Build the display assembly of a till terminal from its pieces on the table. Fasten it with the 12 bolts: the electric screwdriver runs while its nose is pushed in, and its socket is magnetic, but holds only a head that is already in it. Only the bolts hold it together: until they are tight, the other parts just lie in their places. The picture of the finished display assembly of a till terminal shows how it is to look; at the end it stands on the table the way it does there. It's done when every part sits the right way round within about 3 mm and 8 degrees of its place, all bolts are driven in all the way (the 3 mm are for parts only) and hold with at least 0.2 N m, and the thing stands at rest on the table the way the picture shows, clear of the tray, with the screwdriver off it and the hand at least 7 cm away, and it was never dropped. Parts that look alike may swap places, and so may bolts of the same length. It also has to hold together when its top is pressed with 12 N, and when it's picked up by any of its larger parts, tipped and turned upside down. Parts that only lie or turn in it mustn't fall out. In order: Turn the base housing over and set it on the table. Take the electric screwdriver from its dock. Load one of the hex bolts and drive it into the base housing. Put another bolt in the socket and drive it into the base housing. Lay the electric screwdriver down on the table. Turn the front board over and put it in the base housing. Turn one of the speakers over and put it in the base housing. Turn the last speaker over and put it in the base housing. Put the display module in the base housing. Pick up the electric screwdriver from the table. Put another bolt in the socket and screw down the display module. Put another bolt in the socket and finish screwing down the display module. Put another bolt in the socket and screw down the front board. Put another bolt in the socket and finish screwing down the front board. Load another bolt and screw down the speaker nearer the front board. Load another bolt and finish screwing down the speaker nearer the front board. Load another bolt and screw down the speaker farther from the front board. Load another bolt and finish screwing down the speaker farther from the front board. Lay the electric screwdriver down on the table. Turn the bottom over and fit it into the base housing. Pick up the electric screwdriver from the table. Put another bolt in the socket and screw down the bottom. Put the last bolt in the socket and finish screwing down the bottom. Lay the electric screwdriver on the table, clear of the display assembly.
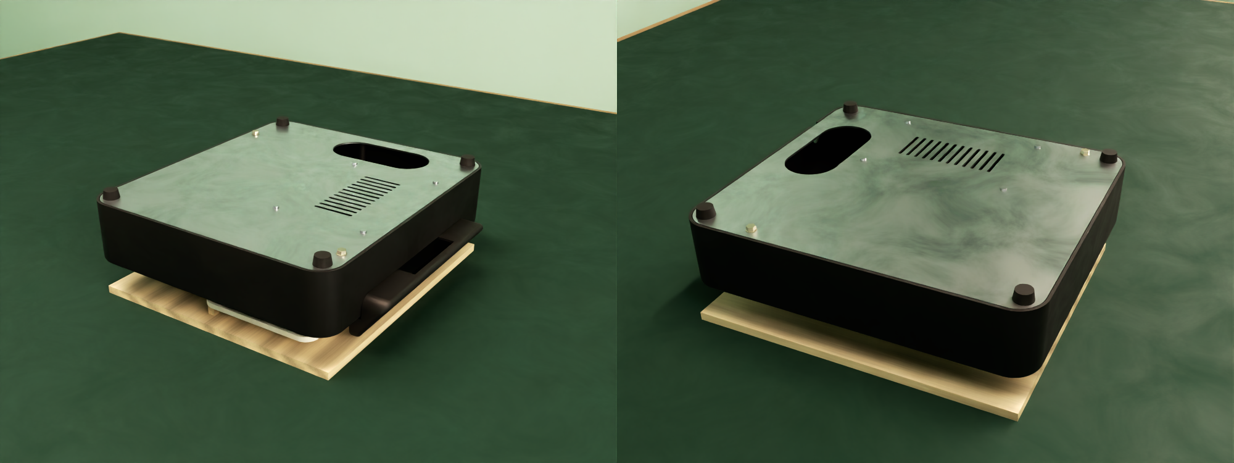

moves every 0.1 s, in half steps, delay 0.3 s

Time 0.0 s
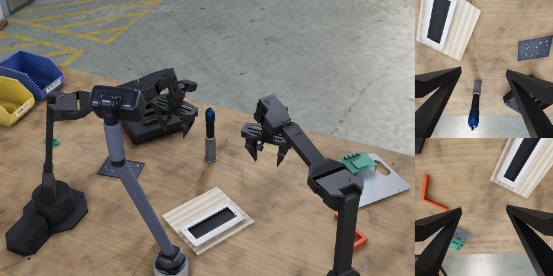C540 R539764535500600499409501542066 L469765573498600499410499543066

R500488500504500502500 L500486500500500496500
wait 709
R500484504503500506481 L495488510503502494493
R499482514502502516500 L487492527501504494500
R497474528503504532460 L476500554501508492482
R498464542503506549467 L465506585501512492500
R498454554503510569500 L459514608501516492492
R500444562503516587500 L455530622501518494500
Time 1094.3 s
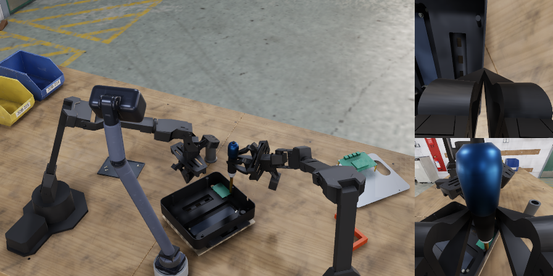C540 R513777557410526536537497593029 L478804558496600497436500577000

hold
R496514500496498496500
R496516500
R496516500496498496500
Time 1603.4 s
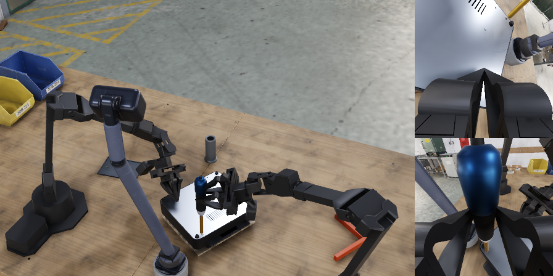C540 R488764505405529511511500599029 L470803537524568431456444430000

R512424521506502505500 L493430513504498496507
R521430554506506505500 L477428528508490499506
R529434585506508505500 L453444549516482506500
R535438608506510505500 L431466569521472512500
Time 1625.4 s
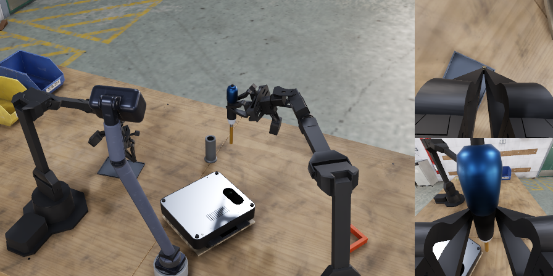C540 R513739577410530533535501594029 L432811592535590473512468406002

L645444479493516435500
L643440480495512435500
L641438480497510433500
L641436480499506434500
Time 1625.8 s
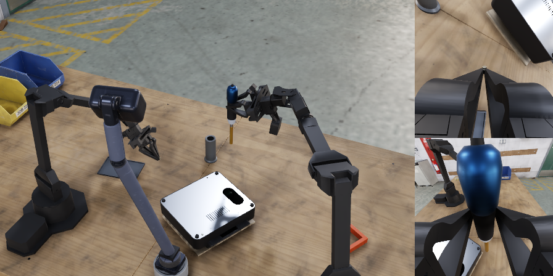C540 R513739577410530533535501594029 L455805588557572460485461409002

L641436480501502434500
L641438482503496434500
L638438484505492436500
L634440486504490438500
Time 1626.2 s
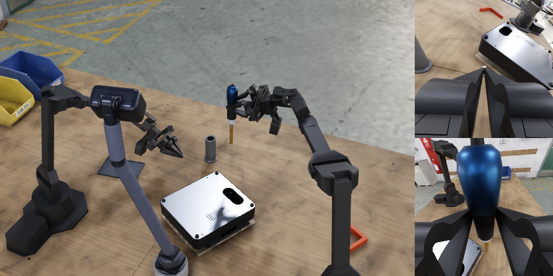C540 R513739577410530533535501594029 L476798584575547453465468412002

L624442489504488444500
L601446492501490454500
L577448494500492464500
L553448497501494472500
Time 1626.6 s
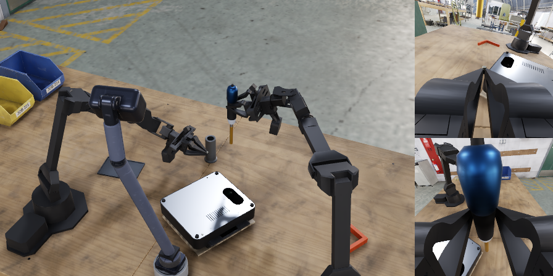C540 R513739577410530533535501594029 L497791581587520456458484411002

L536442498502496480500
L522428496
L514422497
L510426499503500492500
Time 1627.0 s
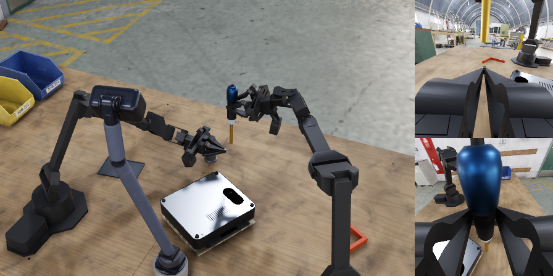C540 R513739577410530533535501594029 L511786579592503460460493409002

hold
L502440498
hold
hold
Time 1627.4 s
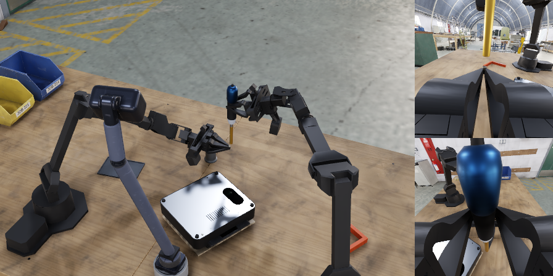C540 R513739577410530533535501594029 L513782578592501461461492408002

hold
hold
hold
hold
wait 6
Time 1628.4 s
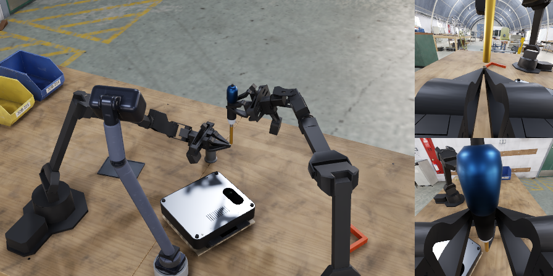C540 R513739577410530533535501594029 L514780578592501460461493408002

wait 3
L502450496
L503448494
L503448490
L501450488
L501452490
L502456496
L504458500
L506458501
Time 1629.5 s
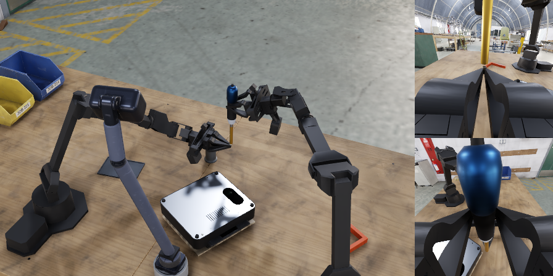C540 R513739577410530533535501594029 L514780577592501460460493408002

L508458499
L508458497
L509460495
L508468497505500494500
L507466495504500496500
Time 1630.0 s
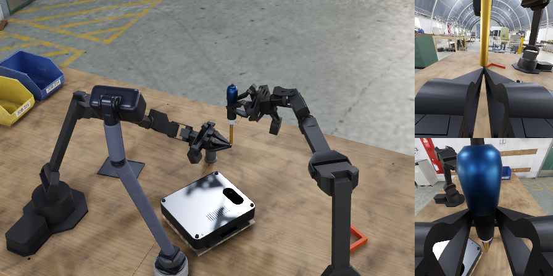C540 R513739577410530533535501594029 L514779577592500460460494408002

L501458490506500501500
L497448488508500505500
L495432491510500505500
L496428496510500503500
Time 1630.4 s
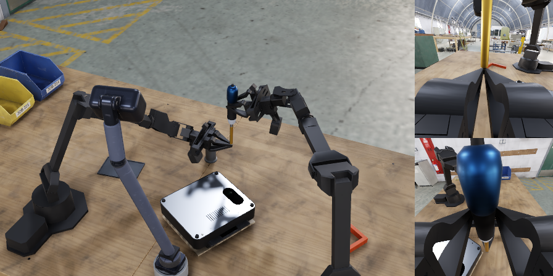C540 R513739577410530533535501594029 L515779577592501461461494408002

L500432500
hold
hold
L500432500
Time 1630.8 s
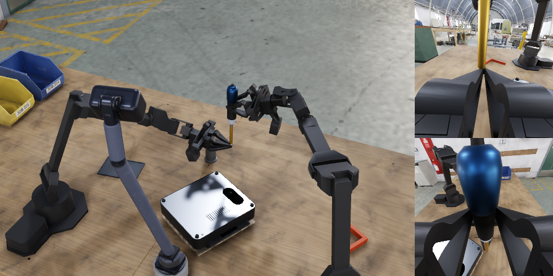C540 R513739577410529533535501594029 L515779576591510461461492408002

hold
hold
hold
hold
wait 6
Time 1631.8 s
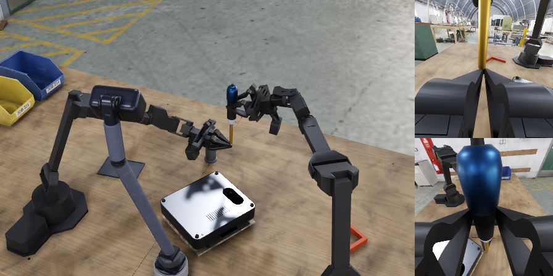C540 R513739577410529533535501594029 L515779576591512460461492408002

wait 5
L500442500505500488500
L500474500503500492500
L498502502501500494500
L493512507495500485500
L488514515492498481500
L490500517492498481500
L495484514493498485500
hold
